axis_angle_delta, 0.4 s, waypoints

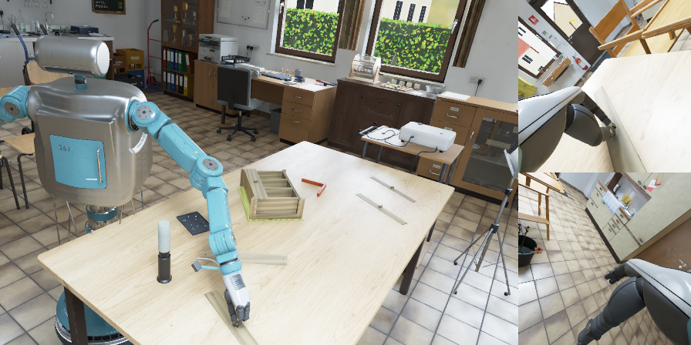R 401 -431 217, 0 0 -100, 100 0 0, 96, tips 15 -12 123, 21 106 124, 4 106 125. L 532 666 20, 5 4 -100, -73 -69 -6, 0, tips 15 -37 124, 16 -55 125, 6 -45 67. Base. Camera 1343 749 841, -91 -7 -40, -12 99 10

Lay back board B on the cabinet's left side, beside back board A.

right rotation: -0.17 -0.62 0.77 0.6; thumb: 0.0 0.0 0.0; index: 0.0 0.0 0.0; middle: 0.0 0.0 0.0
left position: 0.0 0.0 0.4; rotation: -0.03 0.16 -0.99 0.5; gripper: 0.1; thumb: 0.1 -0.8 -0.2; index: 0.1 0.9 -0.3; middle: 0.0 0.0 -0.4
base: 0.0 0.0 0.0
